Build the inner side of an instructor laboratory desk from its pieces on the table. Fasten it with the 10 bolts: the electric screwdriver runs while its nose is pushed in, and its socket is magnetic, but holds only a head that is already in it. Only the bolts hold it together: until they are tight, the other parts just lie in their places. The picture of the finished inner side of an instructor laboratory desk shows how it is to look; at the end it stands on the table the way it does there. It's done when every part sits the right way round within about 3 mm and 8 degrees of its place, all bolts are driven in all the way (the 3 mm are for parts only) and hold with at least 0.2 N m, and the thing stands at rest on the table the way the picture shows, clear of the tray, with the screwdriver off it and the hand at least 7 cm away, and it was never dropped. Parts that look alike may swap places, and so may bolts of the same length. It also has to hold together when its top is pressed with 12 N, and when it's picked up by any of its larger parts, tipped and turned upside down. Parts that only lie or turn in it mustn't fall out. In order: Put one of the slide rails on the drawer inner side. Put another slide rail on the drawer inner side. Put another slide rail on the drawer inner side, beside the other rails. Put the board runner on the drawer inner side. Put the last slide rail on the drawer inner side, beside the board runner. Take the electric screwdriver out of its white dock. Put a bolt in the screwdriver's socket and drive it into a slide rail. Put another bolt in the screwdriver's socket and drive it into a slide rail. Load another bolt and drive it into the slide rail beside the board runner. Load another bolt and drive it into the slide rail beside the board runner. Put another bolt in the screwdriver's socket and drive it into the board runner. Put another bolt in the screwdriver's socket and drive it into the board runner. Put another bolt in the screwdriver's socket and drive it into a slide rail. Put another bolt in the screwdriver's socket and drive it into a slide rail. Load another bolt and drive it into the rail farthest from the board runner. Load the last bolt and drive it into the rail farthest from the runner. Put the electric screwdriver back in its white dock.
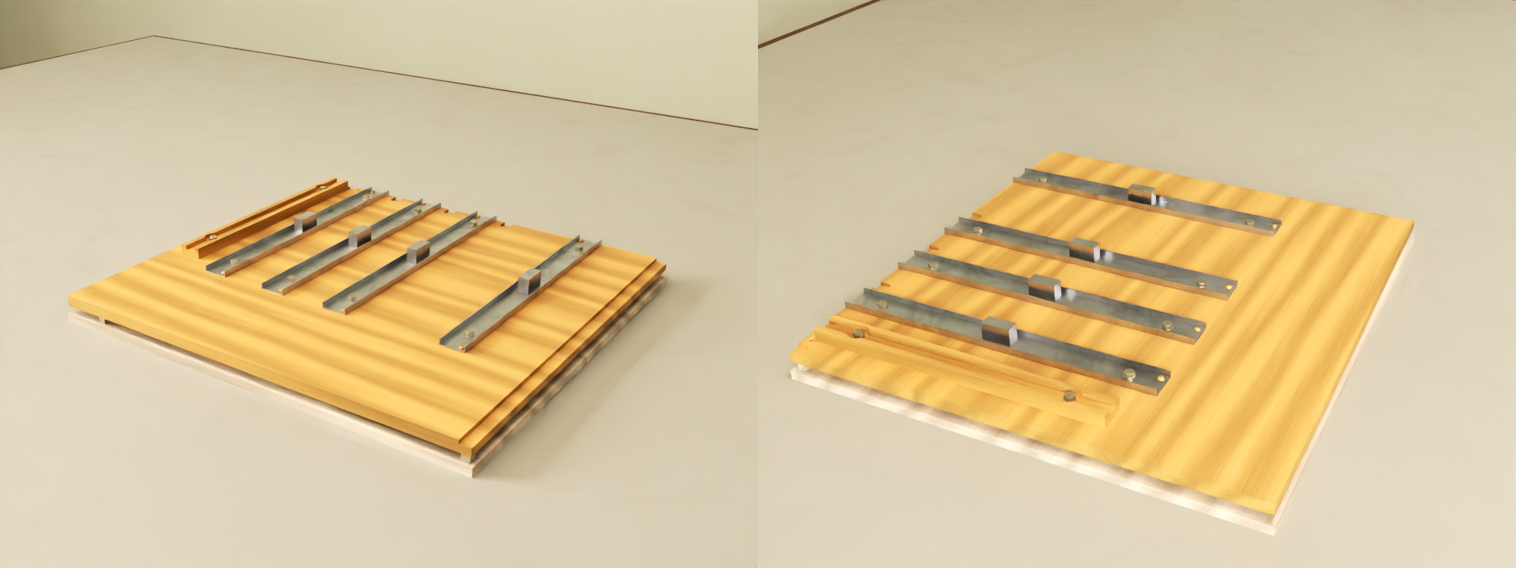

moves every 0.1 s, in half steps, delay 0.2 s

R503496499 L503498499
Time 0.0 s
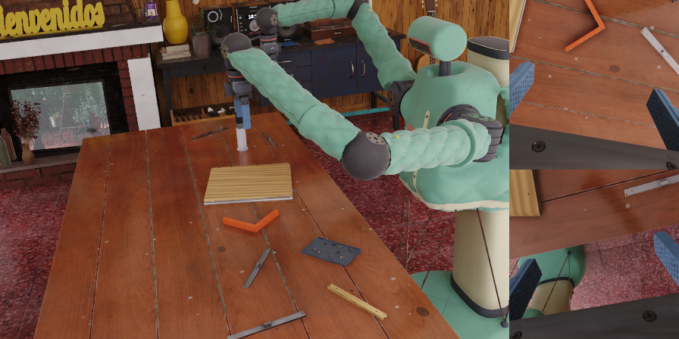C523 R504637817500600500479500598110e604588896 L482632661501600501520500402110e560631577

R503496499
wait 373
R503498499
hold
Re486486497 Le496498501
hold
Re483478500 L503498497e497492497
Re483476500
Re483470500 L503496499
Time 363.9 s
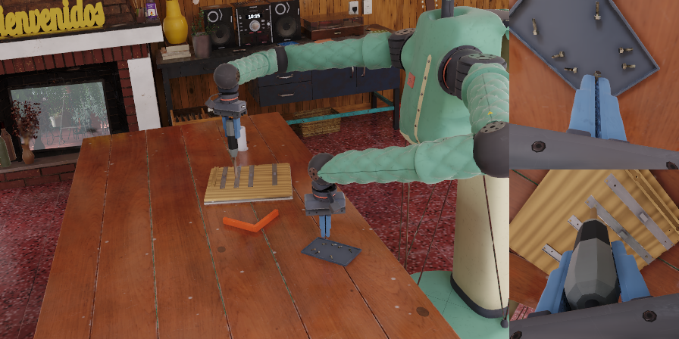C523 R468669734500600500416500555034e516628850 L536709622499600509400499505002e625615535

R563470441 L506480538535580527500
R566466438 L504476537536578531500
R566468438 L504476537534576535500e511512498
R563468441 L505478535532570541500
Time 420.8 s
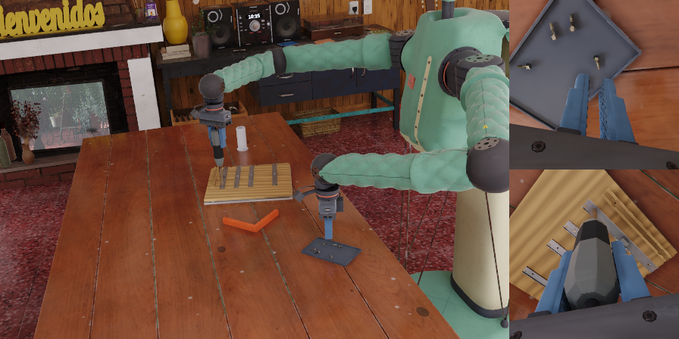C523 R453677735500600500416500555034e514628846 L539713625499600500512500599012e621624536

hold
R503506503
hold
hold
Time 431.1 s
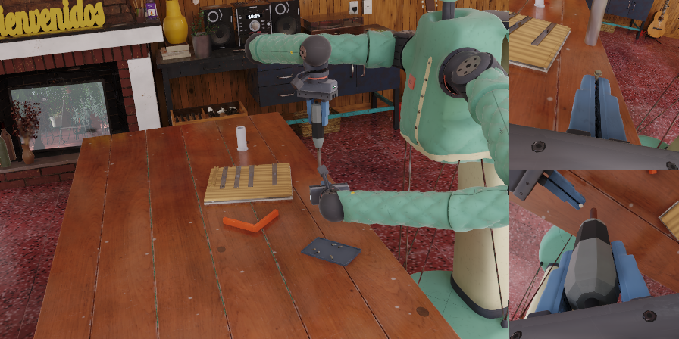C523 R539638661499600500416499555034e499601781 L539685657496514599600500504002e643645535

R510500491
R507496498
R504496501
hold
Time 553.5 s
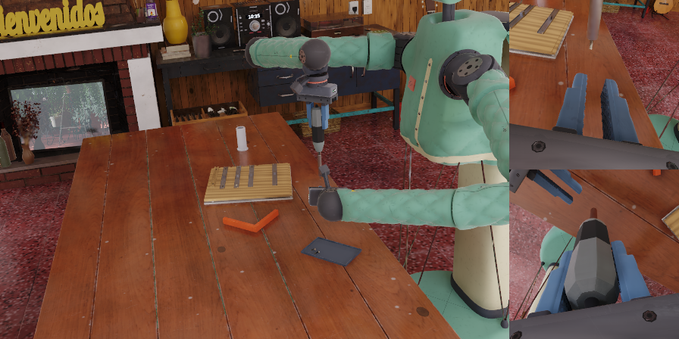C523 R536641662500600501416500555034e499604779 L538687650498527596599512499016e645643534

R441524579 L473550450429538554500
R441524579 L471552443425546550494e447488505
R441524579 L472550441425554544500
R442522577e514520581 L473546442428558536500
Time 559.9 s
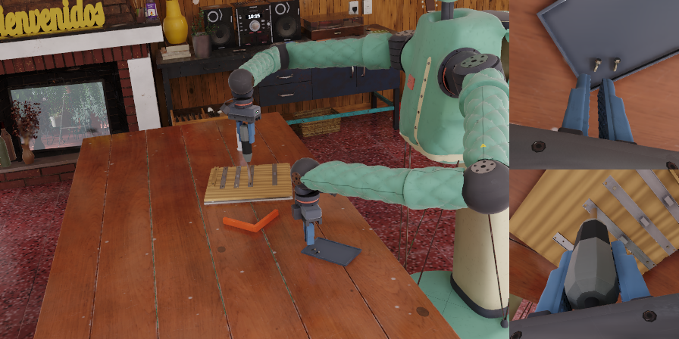C523 R479675734500600500416500555034e518626854 L524713619500600501523501403010e620637538

R502506501
hold
R501504503
hold
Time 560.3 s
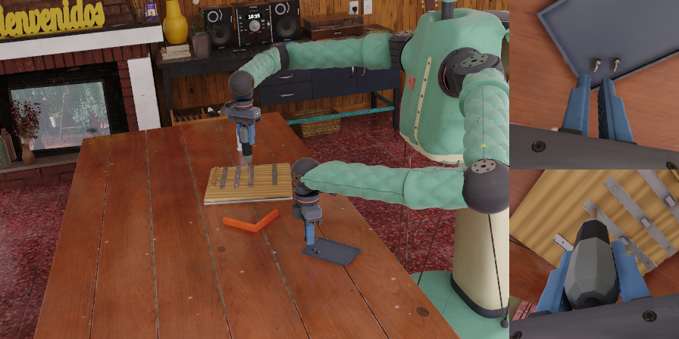C523 R479676734500600501416500555034e518627854 L524713619500600501523501403010e620637538

R501502503
Re498526493
R504504501
R501506503
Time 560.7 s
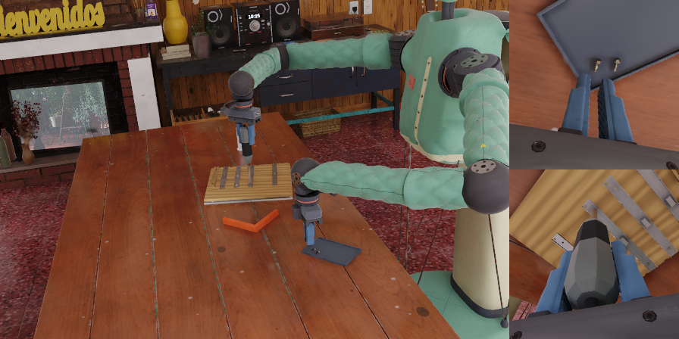C523 R479676734500600501416500555034e518627854 L524713619500600501523501403010e620637538

R501504503
hold
hold
R501506503
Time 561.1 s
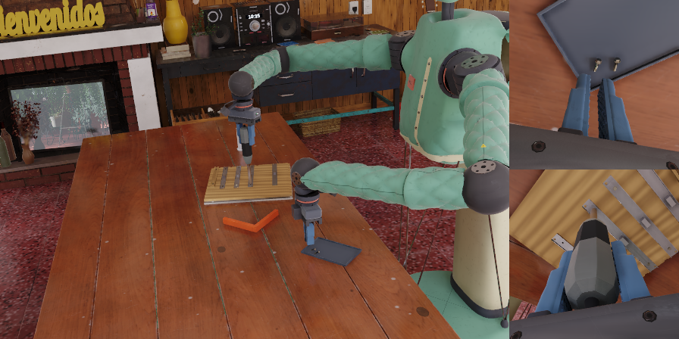C523 R479677734500600501416500555034e518629854 L524713619500600501523501403010e620638538

hold
hold
hold
R504506501
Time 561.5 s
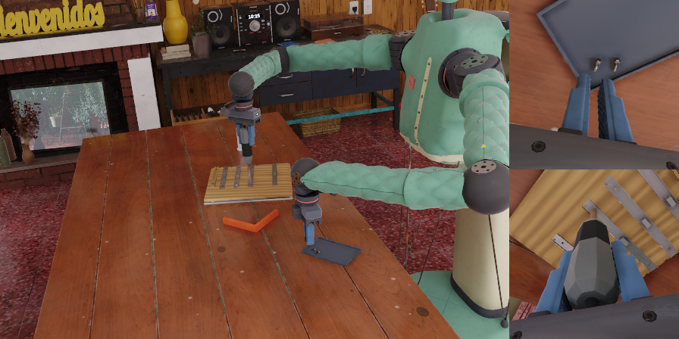C523 R479677734500600501416500555034e518630854 L524713619500600501523501403010e620638538

hold
hold
R501504503
R501506503
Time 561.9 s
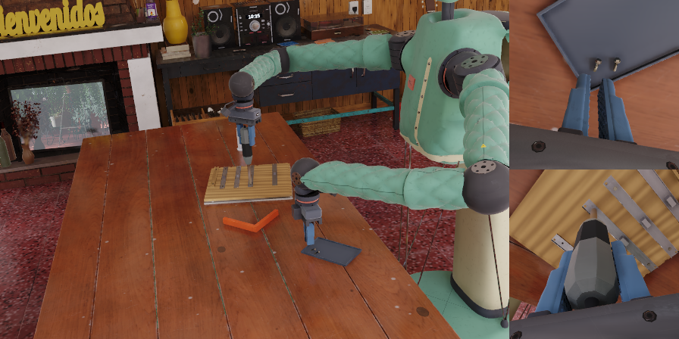C523 R479677734500600501416499555034e518630854 L524713619500600501523501403010e620638538

hold
hold
hold
hold
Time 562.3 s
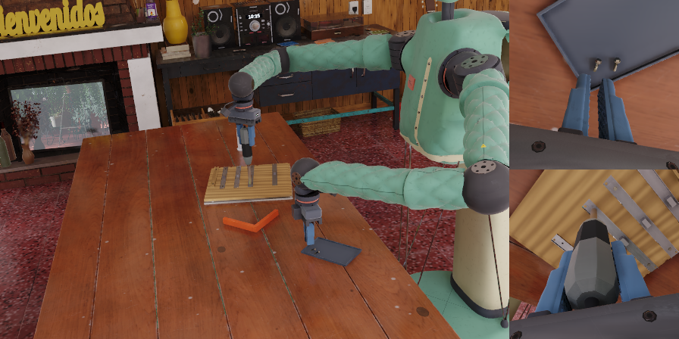C523 R479677734500600501416500555034e518630854 L524713619500600501523501403010e620638538

R503506503
hold
hold
hold
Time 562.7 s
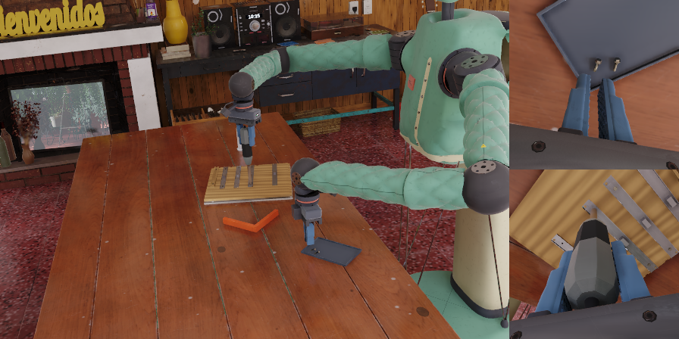C523 R479678734500600501416500555034e518630854 L524713619500600501523501403010e620638538

R502506501
hold
hold
hold
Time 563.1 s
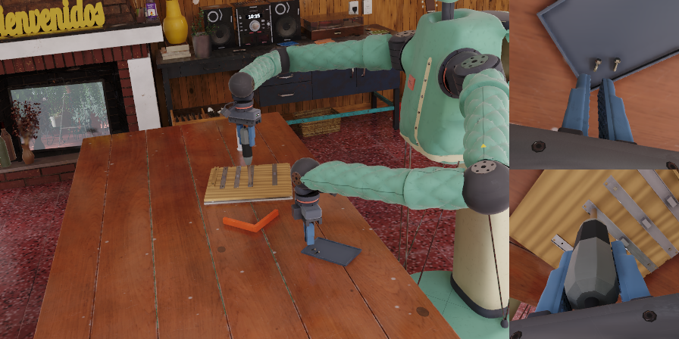C523 R479678734500600501416500555034e518630854 L524713619500600501523501403010e620638538

R501506503
hold
hold
hold
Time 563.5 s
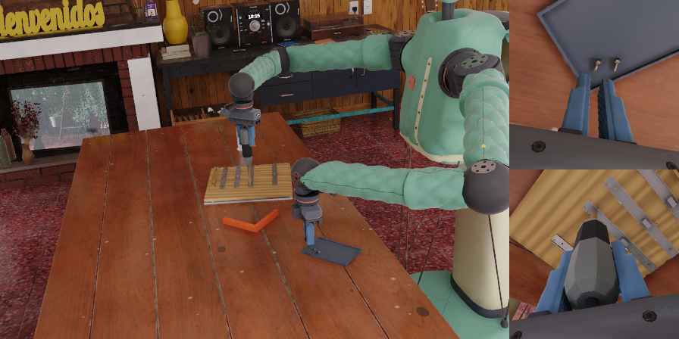C523 R479678734500600501416500555034e518630854 L524713619500600501523501403010e620638538

hold
R503506503
hold
hold
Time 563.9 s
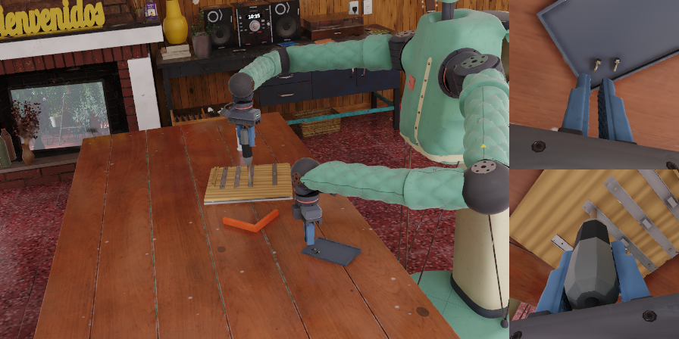C523 R479678734500600501416500555034e518630854 L524713619500600501523501403010e620638538

hold
R502506501
hold
hold
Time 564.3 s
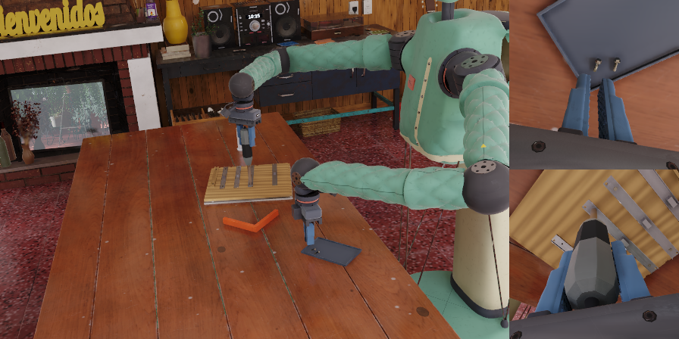C523 R479678734500600500416500555034e518630854 L524713619500600501523501403010e620638538

hold
hold
hold
hold
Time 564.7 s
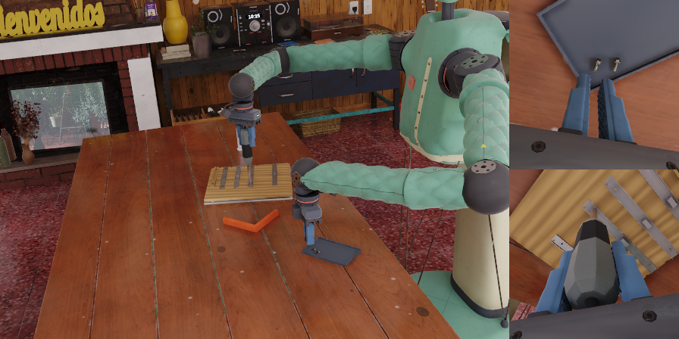C523 R479678734500600501416500555034e518630854 L524713619500600501523501403010e620638538

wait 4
L503502503500504500500
L506506502500510500500
L508512503498514499500
L509518503498516499500
L507518505500512500500
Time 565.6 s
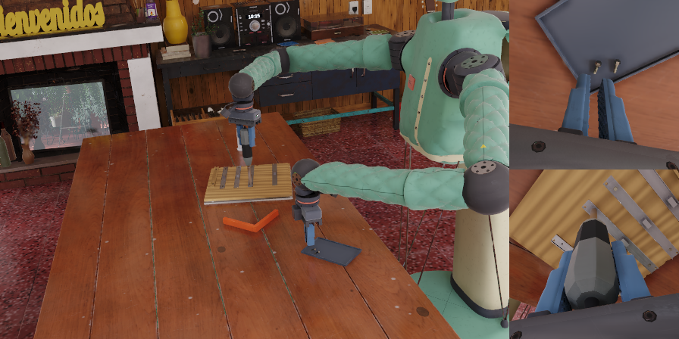C523 R479678734500600501416500555034e518630854 L524714619500600501519501402010e620638538

L504514501
L502510501
L501508503
L501504503
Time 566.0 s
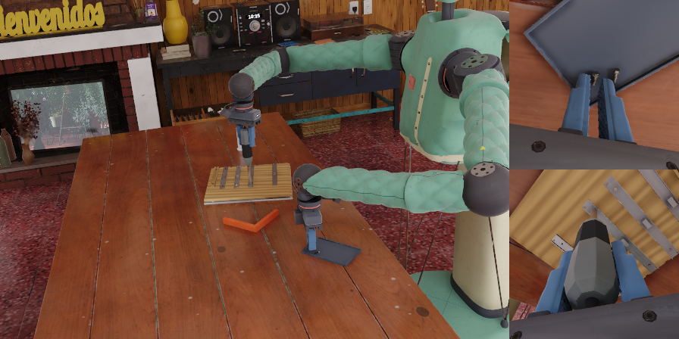C523 R479678734500600501416500555034e518630854 L525718620501600501511501401010e620639538

L501502503
L501500503
hold
L501498503500500500497
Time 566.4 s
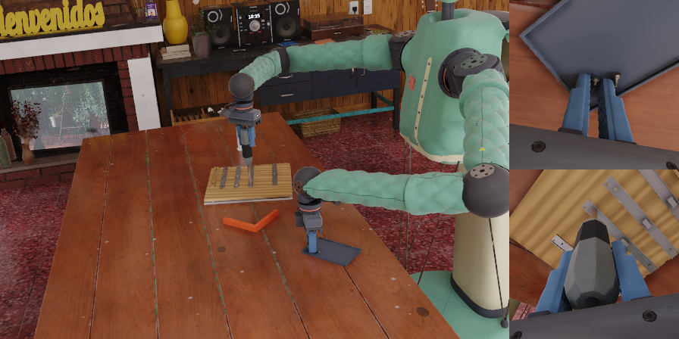C523 R479678734500600501416500555034e518630854 L525720620501600501511501401010e620640539

hold
R501506503
L502496501500500500497
hold
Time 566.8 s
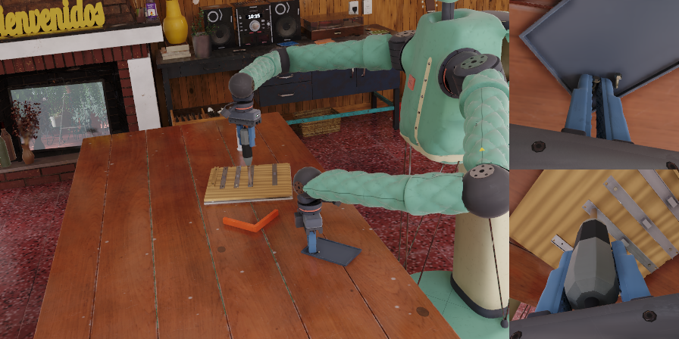C523 R479678734500600501416500555034e518630854 L525720620501600501511501401007e620640539

hold
hold
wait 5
L501498503
L503498503
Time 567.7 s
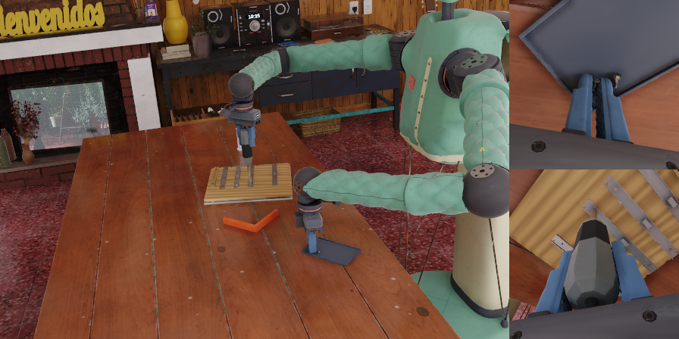C523 R479678734500600501416500555034e518630854 L525720620501600501511501401006e620640539

L507498505
L513498506
L516498508
L516498508
L516498510
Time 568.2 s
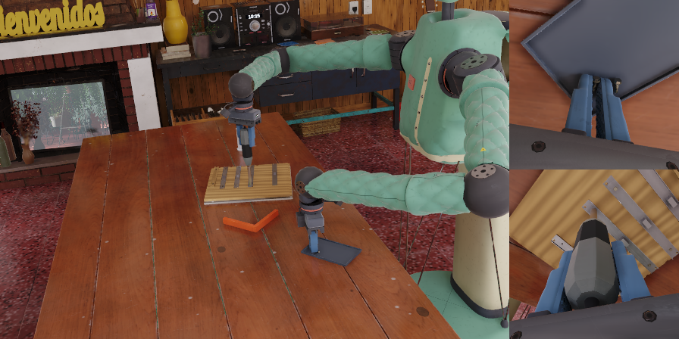C523 R479678734500600501416500555034e518630854 L527720620501600501511501401006e621640538

L512498508
hold
L503498503
L503498503500500500505
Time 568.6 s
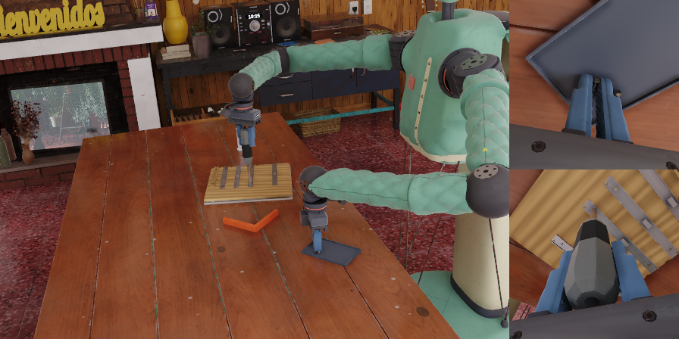C523 R479678734500600501416500555034e518630854 L529720622501600501511501401006e622640538

hold
hold
hold
hold
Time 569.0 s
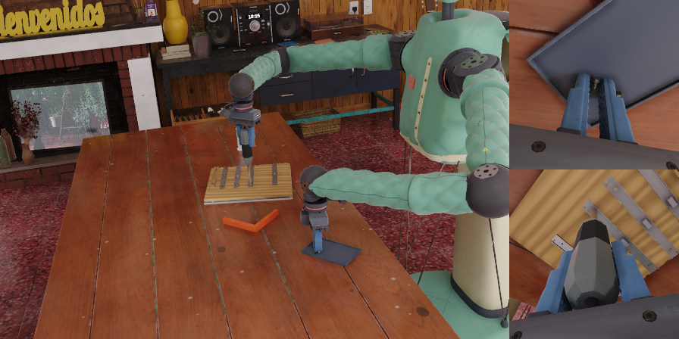C523 R479678734500600501416500555034e518630854 L530720622501600501511501401011e622640538

L500498500
L497498501
L496498501
L494500500
L494500500
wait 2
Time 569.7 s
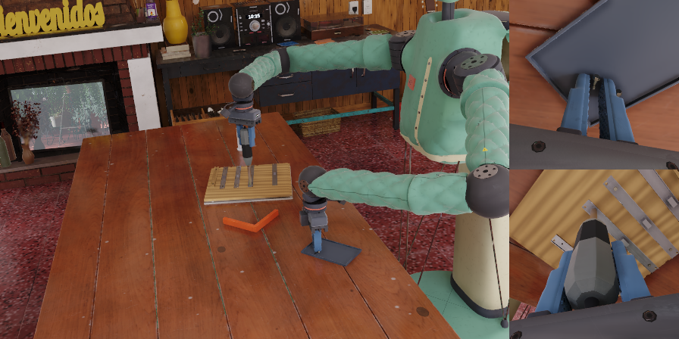C523 R479678734500600501416500555034e518630854 L529720621501600501511501401011e621640538

L497500501500500500489
hold
hold
hold
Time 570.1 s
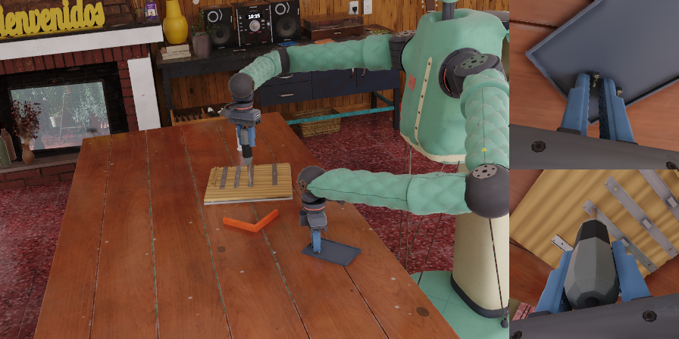C523 R479678734500600501416500555034e518630854 L529720621501600501511501401011e621640538

hold
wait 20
R504502501 L501498503
R502494501 L503494503
R501484503 L503484503
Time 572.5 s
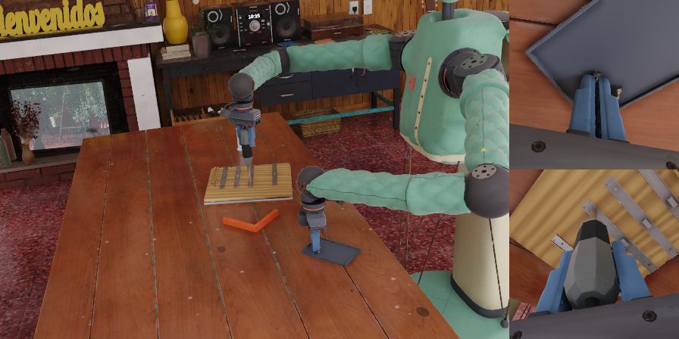C523 R479678734500600501416500555034e518630854 L528720621501600501511501401002e621640538

R501472503 L501470503
R503462503 L502460507502496501500
R504460501 L504454512509490499500
R507468498 L509456524522478497500
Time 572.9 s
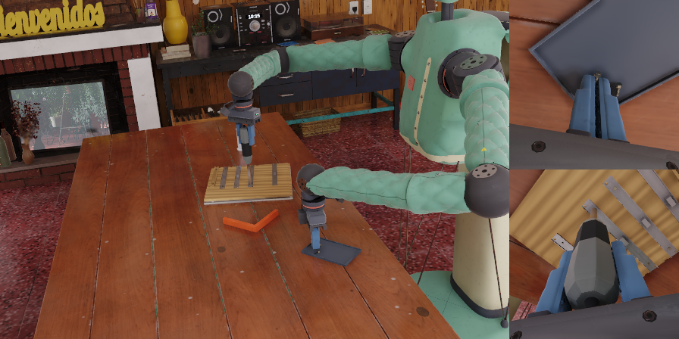C523 R479676734500600501416500555034e518629854 L528718621501600501511501401002e621639538

R508470494 L513456536536462493500
R517472482 L518460551551450488500e533496490
R530472468e481490470 L520460560561442483500
R544468452 L518456563566436474500e543506492
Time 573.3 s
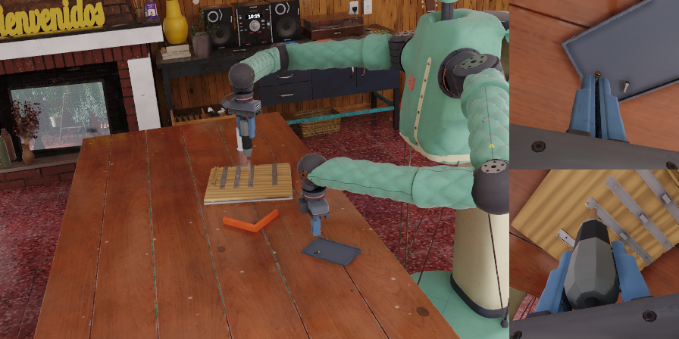C523 R480669733500600500416500555034e517627853 L529708626502599517528515405002e626637537

R557464439 L520454564569438467500
R559462434 L519454562567444460500
R562470432 L521458562568450451500
R558464431 L517452561567456447500
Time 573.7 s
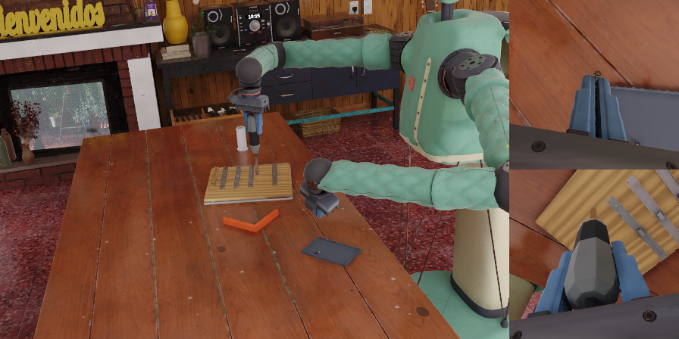C523 R488663723500600500416499555034e513622846 L533699639501580560570542442002e636637534

R560464432 L518452559568462443500
R562466432 L516458550561472447500
R562466432 L513464541550480454500e498530506
R562464432 L511474529536488468500
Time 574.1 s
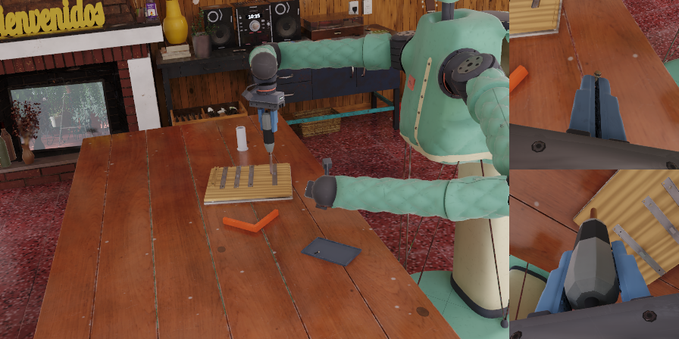C523 R501656708500600501416499555034e507620832 L537690651499542591596526489002e642641534

R562462432 L509486518522494480500
R560464436 L505492510510498491500
R561464434e486470419
R560464432e490436425 Le490506503
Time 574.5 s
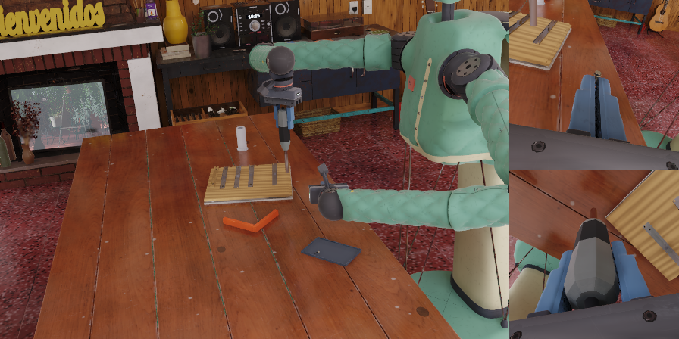C523 R514650692500600501416499555034e502617815 L539685657497515599600501503002e643645535

R562464432e493438421
R562462432497498501500
R561472434
R553468434
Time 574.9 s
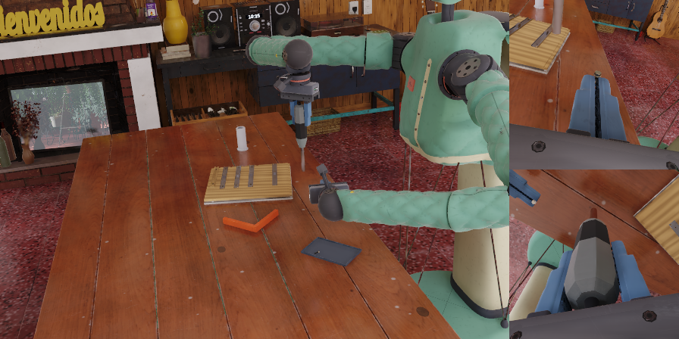C523 R527642677500600500416499555034e499605798 L539684657497514599600500503002e643646535

R546482440
R536492451
R526498462e502498450
R515500480
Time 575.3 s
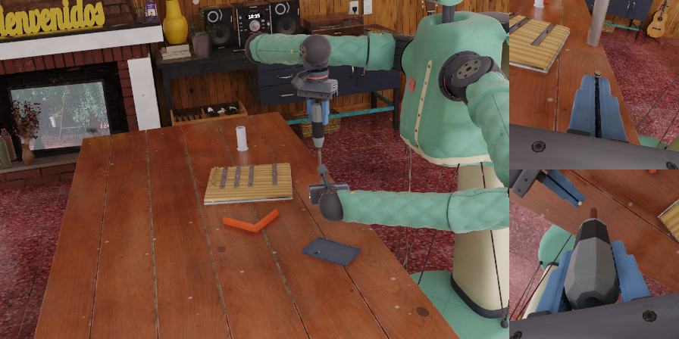C523 R539638662500600500416500554034e499601781 L539685657497514599600500503002e643647535

R507498492
R504498499
hold
hold
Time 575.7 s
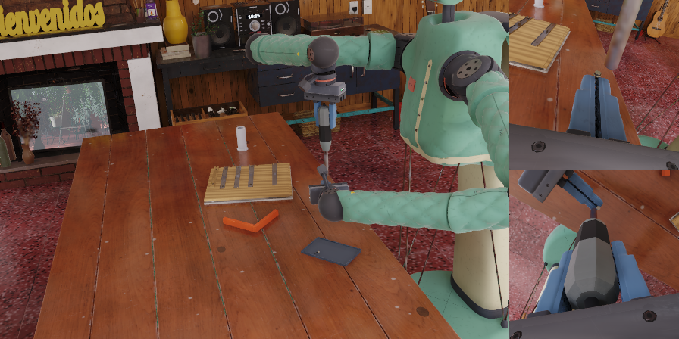C523 R542639656499600500416500554034e500600774 L539685657497514599600500503002e643646535

R502496501
hold
hold
hold
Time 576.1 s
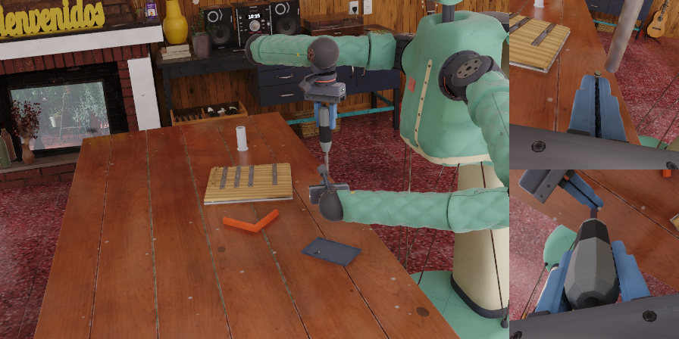C523 R542639656499600500416500554034e500600774 L539685657497514599600500503002e643646535

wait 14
R501496504
R497498508
R494502511
R492506512
R494508511
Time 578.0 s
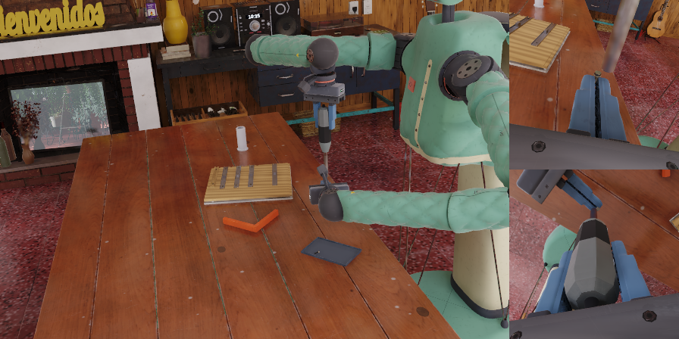C523 R542640657499600500416500554034e500601774 L539685657497514599600500503002e643646535

R498508506
R501506503
R502506501
R502506501
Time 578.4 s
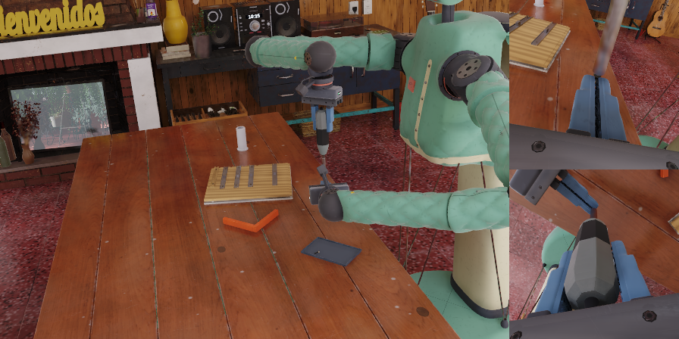C523 R540642658500600500416500554034e499602776 L539685657497514599600500503002e643646535

L501492503
R501500504
R502496505
R502494505
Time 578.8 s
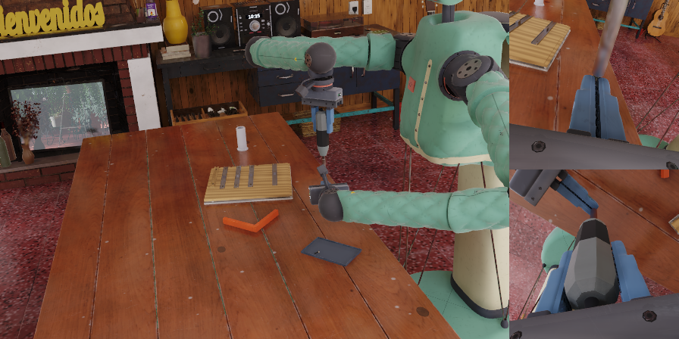C523 R540643658499600500416500554034e499603776 L539685657497515599600500503002e643646535

hold
hold
R501498503
hold
hold
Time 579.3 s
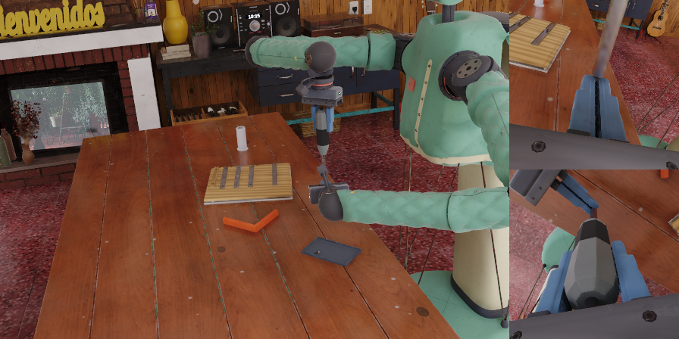C523 R540642658499600499416500554034e499603776 L539685657497514599600500503002e643646535

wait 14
R501500503
R501504503
R501506503
R501506503
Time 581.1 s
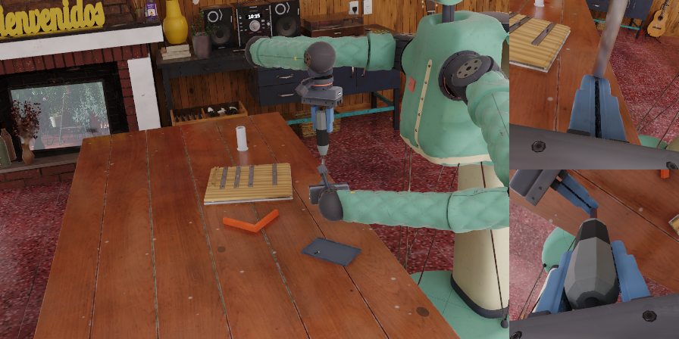C523 R540642658500600499416500554034e499603776 L539685657497515599600500503002e643646535

hold
hold
hold
R501498503
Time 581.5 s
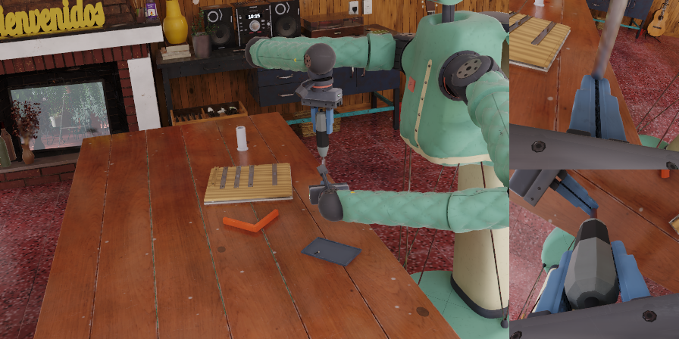C523 R540643658500600500416500554034e499603776 L539685657497515599600500503001e643646535

R501494503
R503492503
R503494503
L501496503502500501500
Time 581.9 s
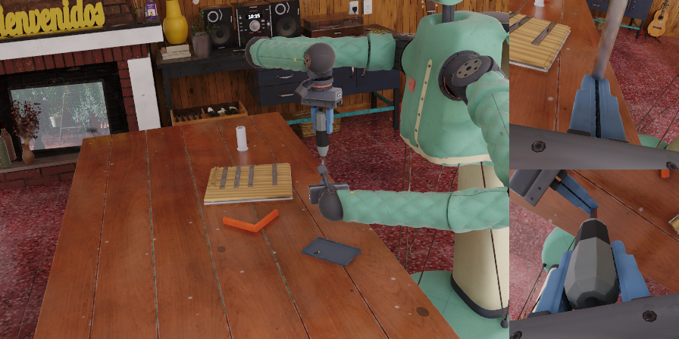C523 R540643658500600500416500554034e499603776 L539685657497515599600500503001e643646535

hold
hold
hold
hold
hold
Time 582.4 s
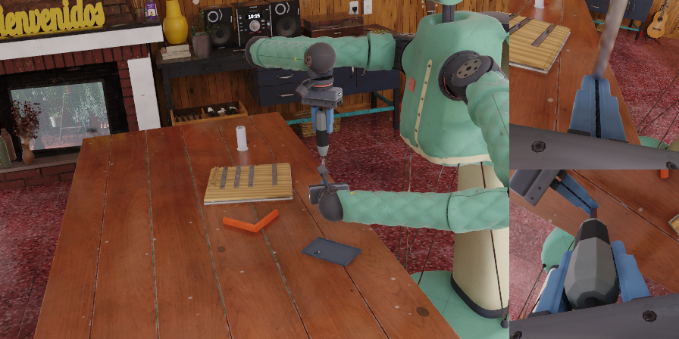C523 R540643658499600500416500554034e499603776 L539685657497514599600500503001e643646535

hold
hold
hold
hold
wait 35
